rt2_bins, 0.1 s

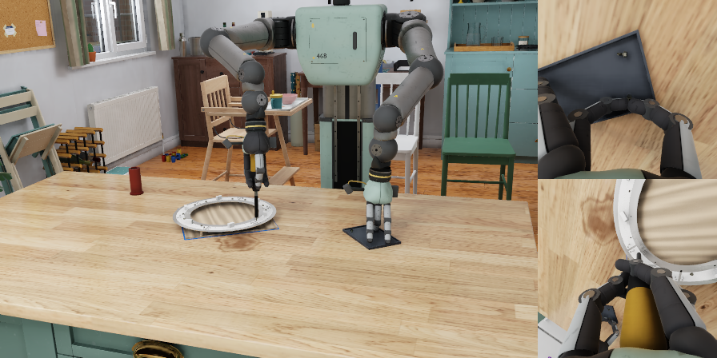R 689 -126 129, 28 9 -96, -82 -49 -29, 21, tips 0 -3 143, 23 -7 141, 0 36 147, -23 -10 140. L 664 198 4, 4 -9 -99, -97 -25 -2, 0, tips 0 9 129, 23 -102 129, 0 -5 131, -23 -103 129. Base. Camera 2227 393 622, -91 -29 -28, -29 96 -4

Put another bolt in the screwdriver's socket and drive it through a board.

0 128 128 128 128 128 128 243 128 128 128 128 128 128 128 128 128 128 128 128 128 128 129 128 128 128 255 128 128 128 128 129 129 128 128 128 128 128 128 128 128 128
